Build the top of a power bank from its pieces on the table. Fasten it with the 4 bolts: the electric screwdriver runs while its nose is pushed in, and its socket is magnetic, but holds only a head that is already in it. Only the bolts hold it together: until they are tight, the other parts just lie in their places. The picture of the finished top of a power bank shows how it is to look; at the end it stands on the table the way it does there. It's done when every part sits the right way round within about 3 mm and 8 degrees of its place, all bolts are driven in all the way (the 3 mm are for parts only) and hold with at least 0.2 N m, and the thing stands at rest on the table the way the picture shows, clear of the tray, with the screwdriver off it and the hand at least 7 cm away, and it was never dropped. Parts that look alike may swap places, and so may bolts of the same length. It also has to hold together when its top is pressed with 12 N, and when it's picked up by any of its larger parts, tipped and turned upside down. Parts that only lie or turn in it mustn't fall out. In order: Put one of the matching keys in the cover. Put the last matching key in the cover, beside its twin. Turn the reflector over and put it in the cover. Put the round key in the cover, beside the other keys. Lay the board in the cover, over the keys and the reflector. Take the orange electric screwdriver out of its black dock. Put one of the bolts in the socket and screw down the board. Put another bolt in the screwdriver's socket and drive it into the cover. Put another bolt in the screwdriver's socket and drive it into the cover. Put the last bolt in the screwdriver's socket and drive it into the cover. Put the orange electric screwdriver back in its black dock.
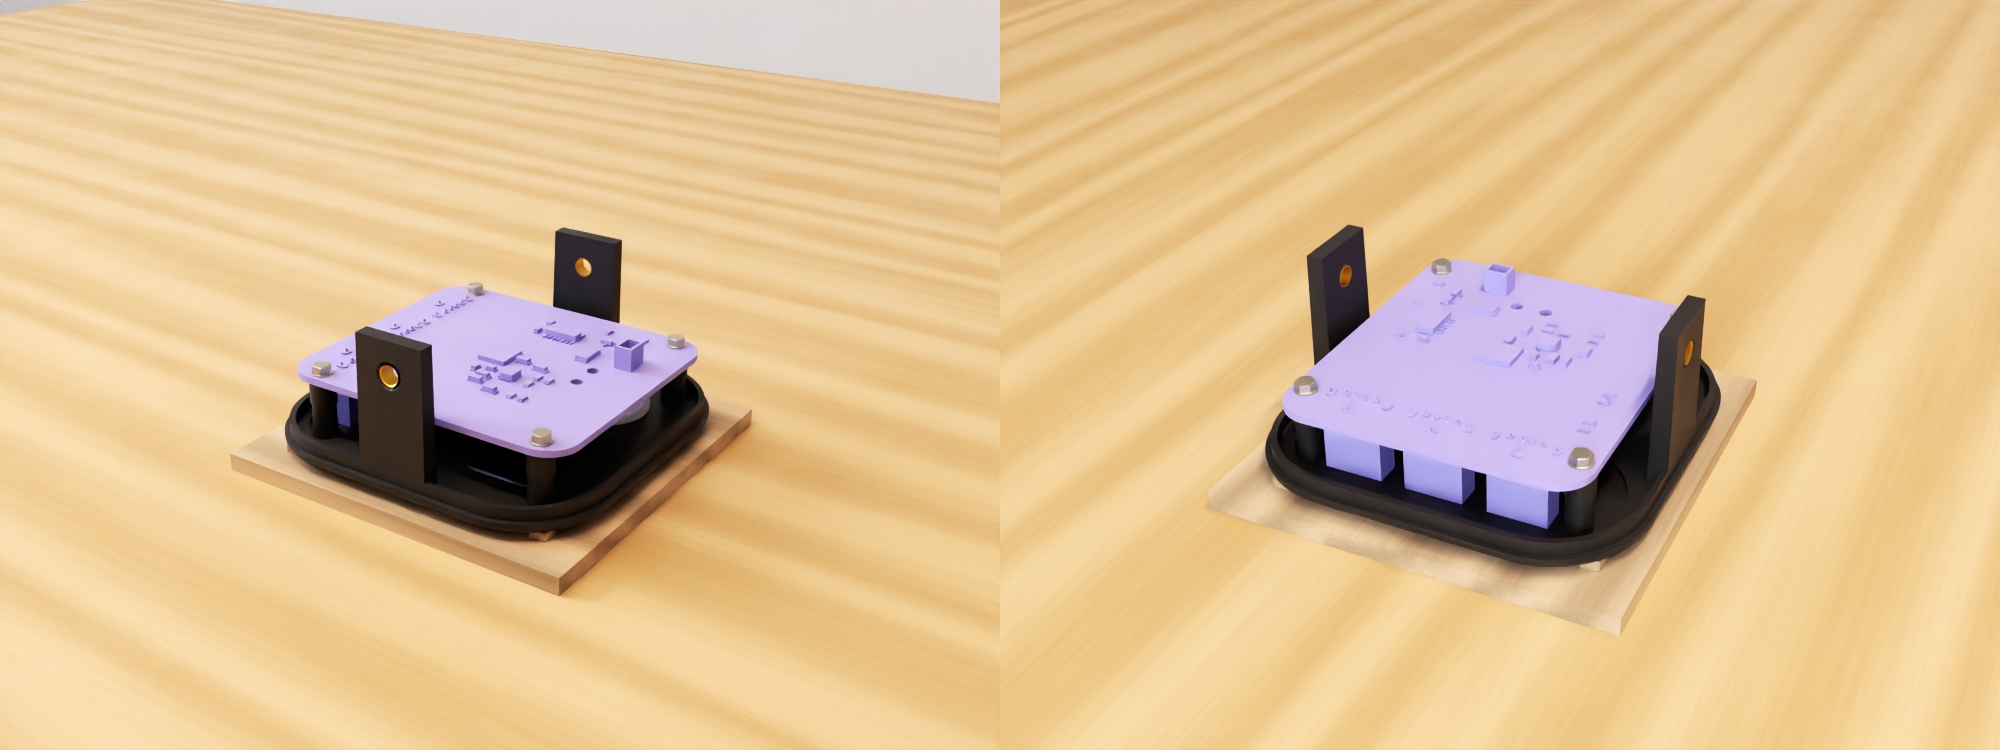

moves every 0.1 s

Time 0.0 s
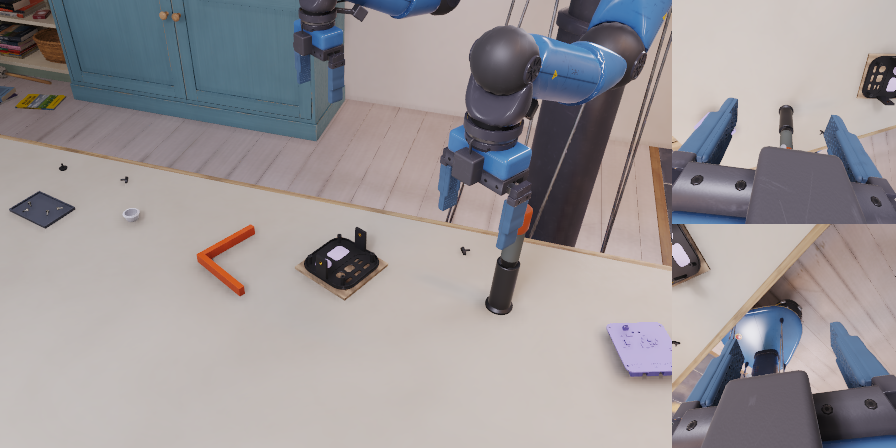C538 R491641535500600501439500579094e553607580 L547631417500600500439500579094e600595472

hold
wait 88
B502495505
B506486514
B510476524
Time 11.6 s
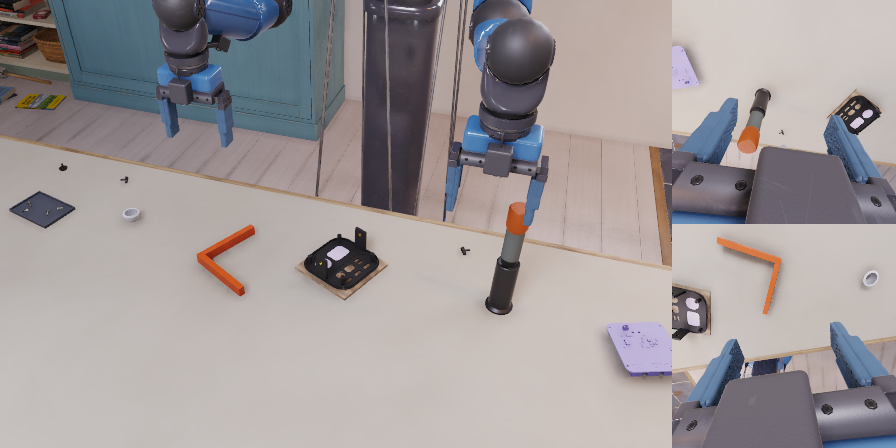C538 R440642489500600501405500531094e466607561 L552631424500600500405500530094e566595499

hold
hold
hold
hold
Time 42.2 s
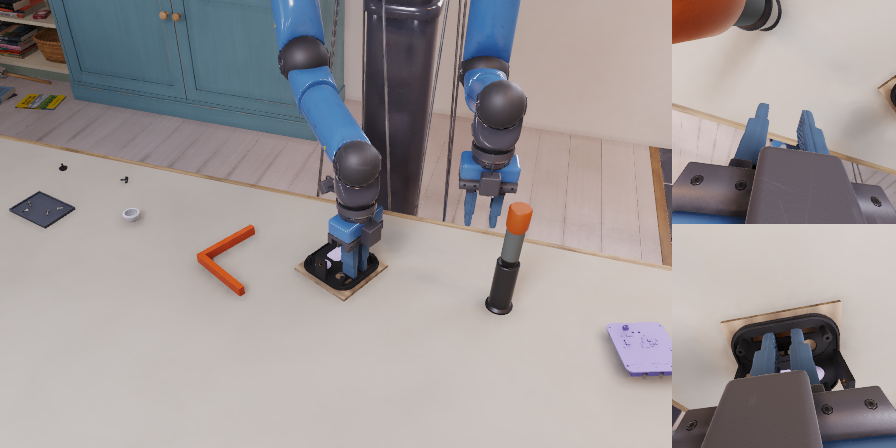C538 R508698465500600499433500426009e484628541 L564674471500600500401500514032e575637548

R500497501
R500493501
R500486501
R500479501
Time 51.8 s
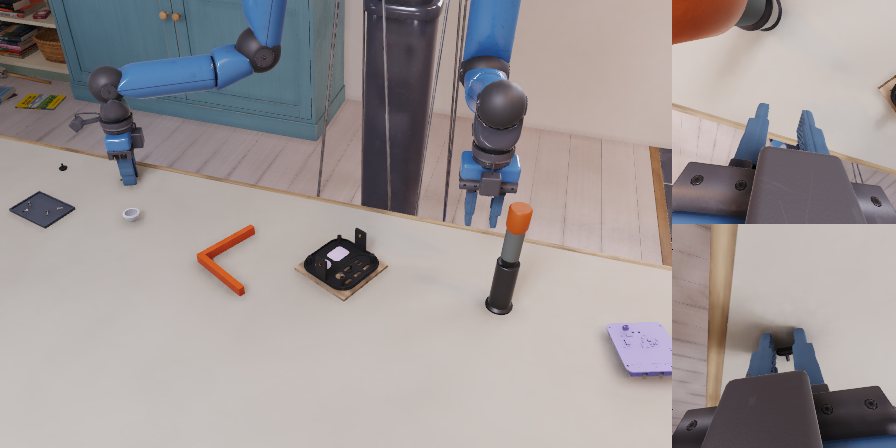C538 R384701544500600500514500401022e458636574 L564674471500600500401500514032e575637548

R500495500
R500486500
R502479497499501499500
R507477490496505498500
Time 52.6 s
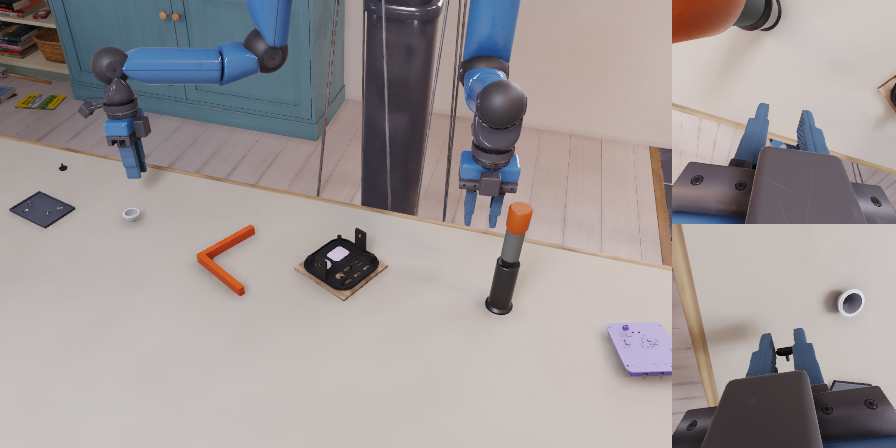C538 R395689529508598480484482403022e462637574 L564674471500600500401500514032e575637548

R537496458485526485500
R538497458486526482500
R538497459487526479500 L499500500500501500500
R539497461489526476500 L496499501500504500500
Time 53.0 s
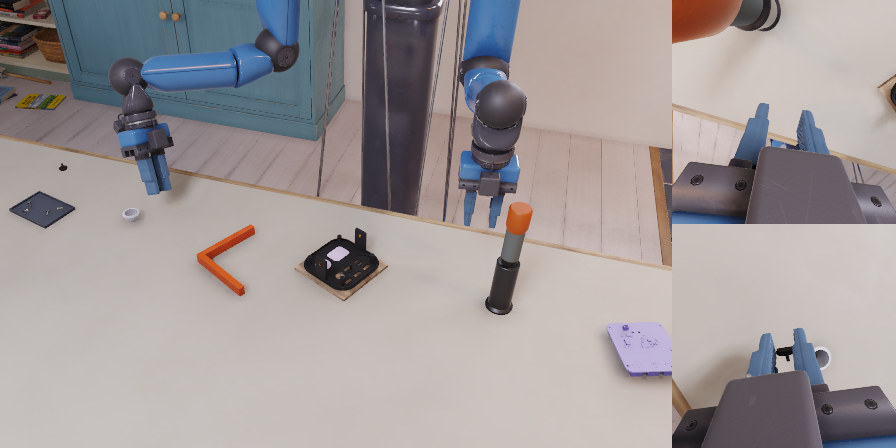C538 R411687511522587456442475422022e467637577 L564674471500600500401500515032e575637548

R540495463490526474500 L491499502498510501503
R541492464492526471500 L481500503496520502500
R541489466493525467500 L472500505495530502497
R540487469495524464500 L465499505493537502497
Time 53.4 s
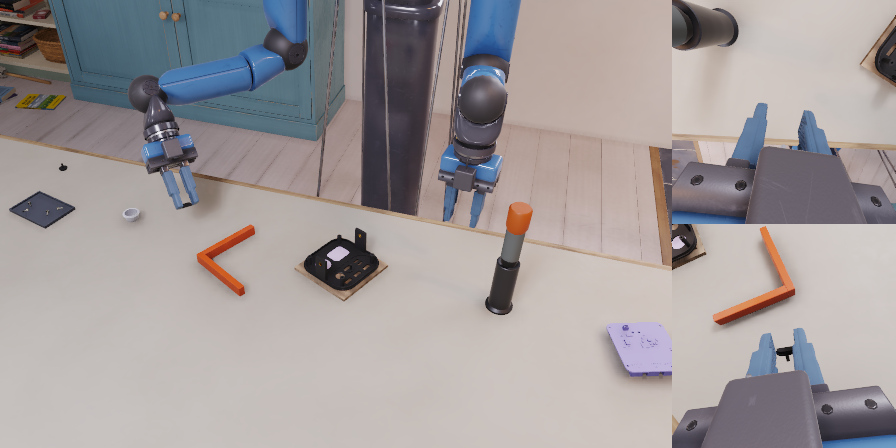C538 R429684496537568437412503452022e472637579 L554674473497600494413500549035e575637550

R539485472497523462500 L460499504492541502500
R537484474500522461500 L457498503492543502500
R535484477502520460500 L455497503491543503497
R533484479503517459500 L454497502491543503500
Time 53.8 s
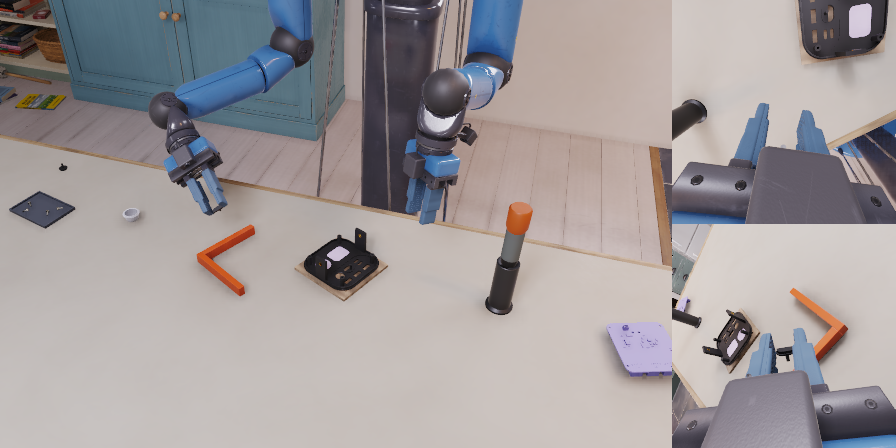C538 R443677486546547425415549478022e475637582 L537673475489599487452506588032e577637552

R530484482504515458500 L452497501490542502497
R527484484506514457500 L450496499489541502497
R524485485508512457500 L448495498489540503500
R521487486509510457500 L448495496489537503500
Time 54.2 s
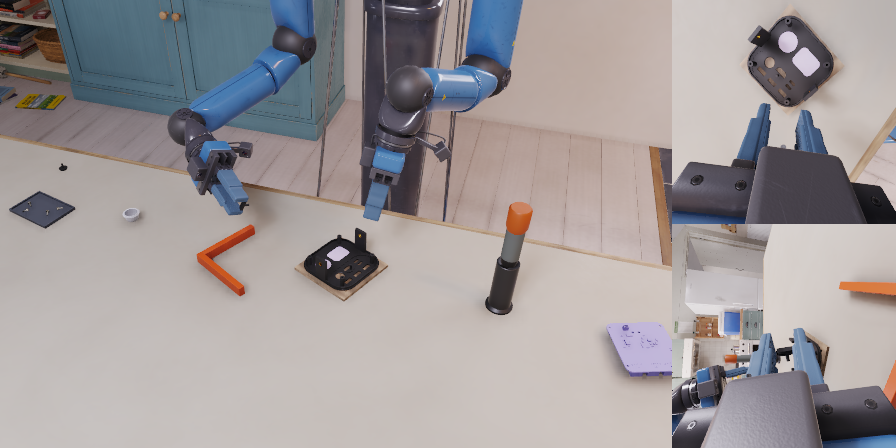C538 R457670477552520417466594502022e477637585 L513671475475595482519523595029e575637547

R518490486510509457500 L449495495489535502500
R514495486511508458500 L449495495489534502500
R510500487513508458500 L448494494488532502497
R507506487514508459500 L448494494488530502500
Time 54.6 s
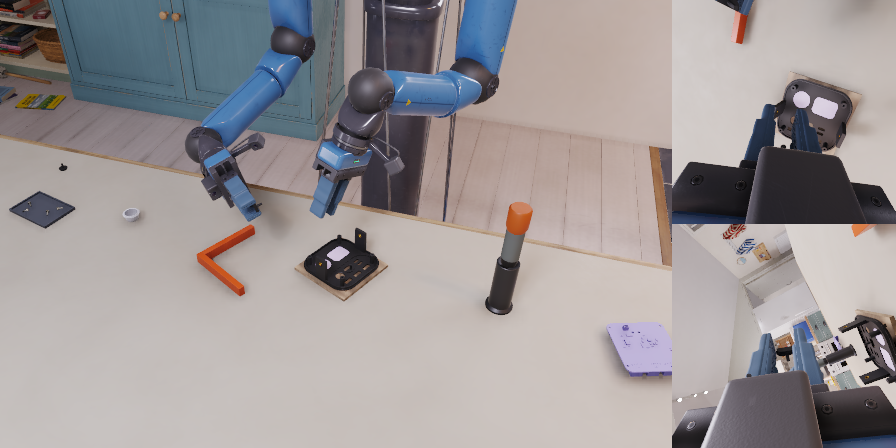C538 R463668471549503413531593520022e476637585 L490669473464591481561538569021e568637539

R504512487515508460500 L449494495488528503497
R501518487515508462500 L452493495489525503500
R499520489515508467500 L457494495490521502500
R499517492511506476500 L469495496493516502500
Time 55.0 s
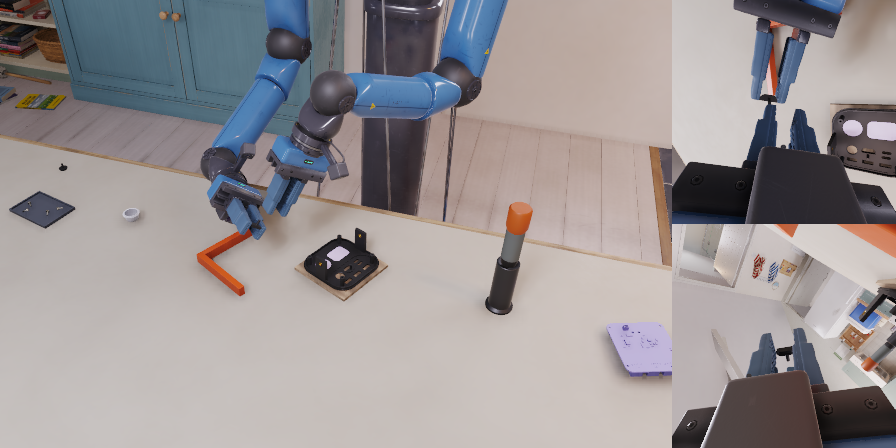C538 R463676466538499408575558531022e474637582 L471667471455587482579548537018e558635532

R499511495507504486500 L481497498495510501500
R499505498503502494500 L492498499
L498499500
L500499500500500501500
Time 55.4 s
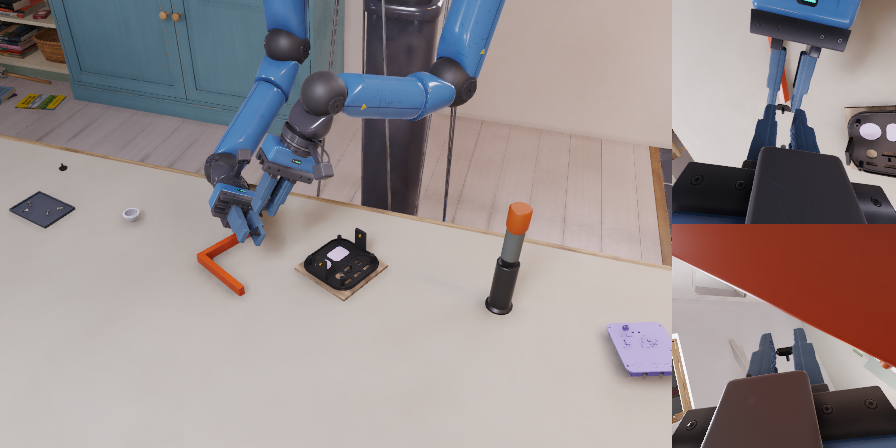C538 R463678465536499407581550531022e473637581 L467666471453587482581550531018e555634530

R501500500
hold
hold
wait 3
L500502499
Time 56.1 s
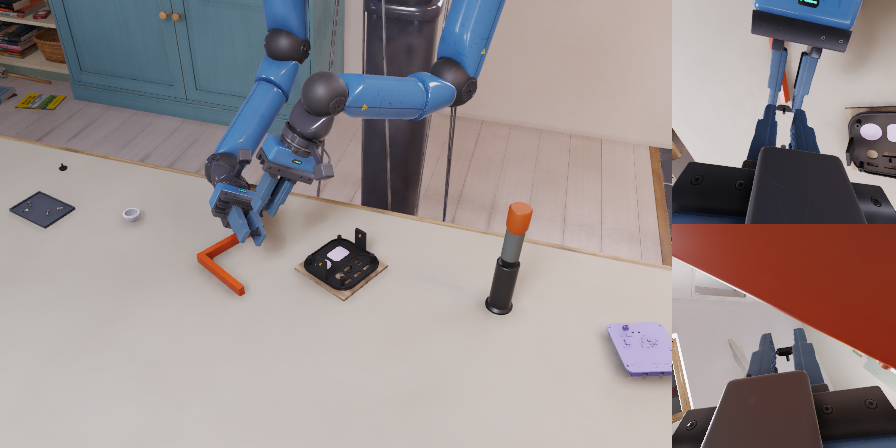C538 R463678465536499407581550531022e473637581 L467666471453586482581550531018e555634530

L498505499
L496509498500500500503
L494513497500500499500
L493513497500500499497
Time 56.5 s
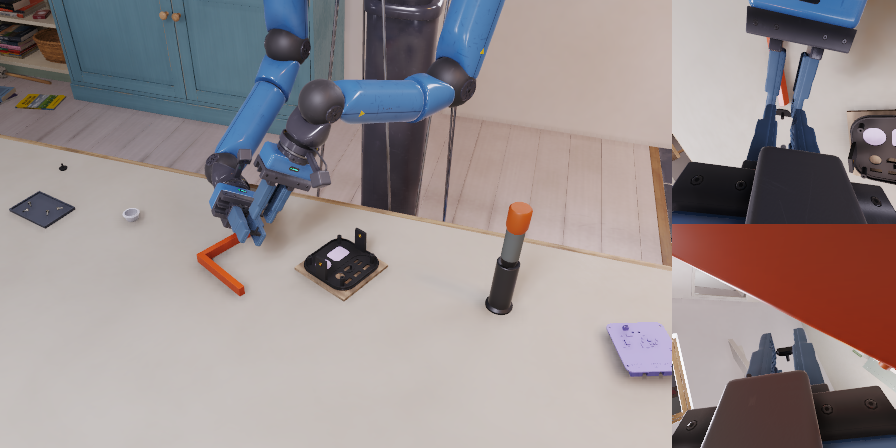C538 R463678465536499407581550531022e473637581 L466670470453587482581550531018e554634530

L494511498
L496507499
L498504500
hold
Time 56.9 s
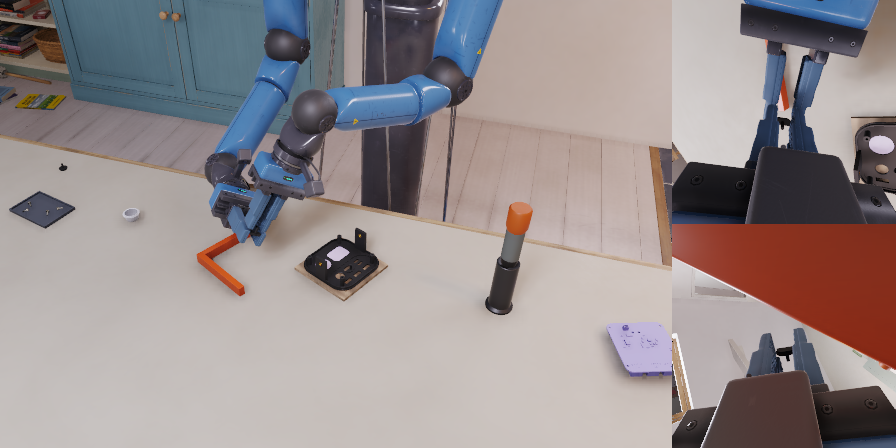C538 R463678465536499407581550531022e473637581 L464674469454587482581550531015e553633529

hold
L500500500500500500494
hold
L500499500500500500497
